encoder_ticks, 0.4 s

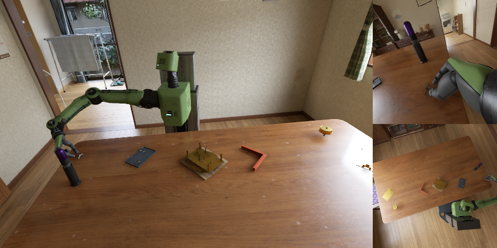R joints -31 101 63 66 141, 452 -494 784, -1 78 -63, 100 1 0, 6, tips 15 31 124, 15 62 125, 7 43 74, -10 41 66. Torso joints 411. Base. Camera 1173 305 1440, -84 -18 -51, -17 98 -6
1693,3199,2766,2803,3648,6,15,31,124,15,62,125,7,43,74,-10,41,66,411,0,0,2048

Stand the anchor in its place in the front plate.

1691,3190,2788,2784,3643,6,15,31,124,15,62,125,6,43,74,-10,41,66,411,0,0,2048
